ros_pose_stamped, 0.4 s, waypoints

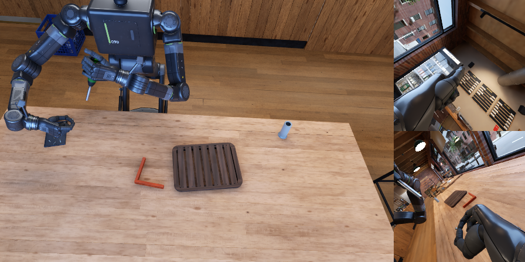R 454 -178 924, -66 68 -31, 73 68 -5, 0, tips 17 41 106, 19 53 107, 7 45 63, -10 43 56, -22 42 51. L 366 -69 1221, -60 -76 25, -78 48 -40, 0, tips 66 -94 79, 22 -42 76, 5 -40 75, -11 -37 73, -29 -47 78. Base. Camera 1212 330 1881, -61 3 -79, -2 100 6
right_pose: {position: {x: 0.4538, y: -0.1784, z: 0.9236}, orientation: {x: -0.336, y: -0.735, z: -0.214, w: 0.549}}
right_gripper: {position: 0.0000}
right_thumb: {thumb_x: 0.0175, thumb_y: 0.0405, thumb_z: 0.1056}
right_index: {index_x: 0.0190, index_y: 0.0531, index_z: 0.1074}
right_middle: {middle_x: 0.0066, middle_y: 0.0449, middle_z: 0.0626}
right_ring: {ring_x: -0.0099, ring_y: 0.0431, ring_z: 0.0558}
right_little: {little_x: -0.0219, little_y: 0.0420, little_z: 0.0508}
left_pose: {position: {x: 0.3663, y: -0.0690, z: 1.2207}, orientation: {x: 0.146, y: -0.595, z: 0.488, w: 0.622}}
left_gripper: {position: 0.0000}
left_thumb: {thumb_x: 0.0659, thumb_y: -0.0943, thumb_z: 0.0791}
left_index: {index_x: 0.0219, index_y: -0.0417, index_z: 0.0762}
left_middle: {middle_x: 0.0046, middle_y: -0.0397, middle_z: 0.0753}
left_ring: {ring_x: -0.0114, ring_y: -0.0367, ring_z: 0.0734}
left_little: {little_x: -0.0287, little_y: -0.0469, little_z: 0.0775}
base: {forward: 0.0000, left: 0.0000, turn_left: 0.000}

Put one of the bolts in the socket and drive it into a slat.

right_pose: {position: {x: 0.4573, y: -0.1660, z: 0.9304}, orientation: {x: -0.359, y: -0.697, z: -0.228, w: 0.577}}
right_thumb: {thumb_x: 0.0183, thumb_y: 0.0461, thumb_z: 0.1027}
right_index: {index_x: 0.0201, index_y: 0.0475, index_z: 0.1043}
right_middle: {middle_x: 0.0066, middle_y: 0.0442, middle_z: 0.0636}
right_ring: {ring_x: -0.0100, ring_y: 0.0433, ring_z: 0.0557}
right_little: {little_x: -0.0214, little_y: 0.0417, little_z: 0.0510}
left_pose: {position: {x: 0.3657, y: -0.0697, z: 1.2208}, orientation: {x: 0.148, y: -0.597, z: 0.486, w: 0.621}}
left_thumb: {thumb_x: 0.0640, thumb_y: -0.0952, thumb_z: 0.0793}
left_index: {index_x: 0.0224, index_y: -0.0425, index_z: 0.0709}
left_middle: {middle_x: 0.0047, middle_y: -0.0413, middle_z: 0.0707}
left_ring: {ring_x: -0.0115, ring_y: -0.0378, ring_z: 0.0699}
left_little: {little_x: -0.0288, little_y: -0.0461, little_z: 0.0761}
base: {forward: 0.0000, left: -0.0001, turn_left: 0.000}
